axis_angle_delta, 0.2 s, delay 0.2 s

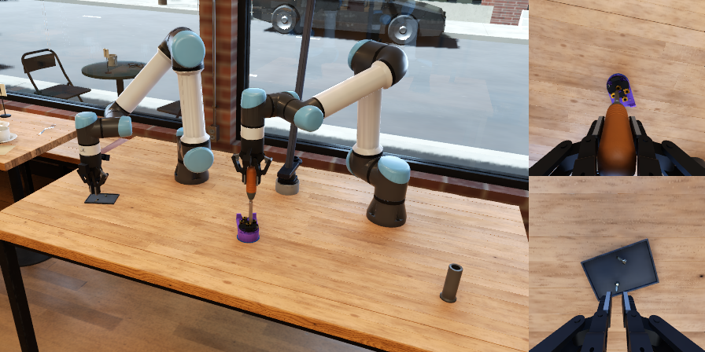R 409 -650 821, 0 0 -100, 0 100 0, 14. L 388 -15 986, -1 0 -100, 17 -99 -1, 35. Camera 1699 484 1664, -85 -30 -43, -35 94 4

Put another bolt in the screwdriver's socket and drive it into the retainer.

right position: -0.3 0.0 -1.0; rotation: 0.00 0.00 -1.00 2.5
left position: -0.1 0.1 -0.3; rotation: -0.91 -0.42 0.00 0.9; gripper: 2.5
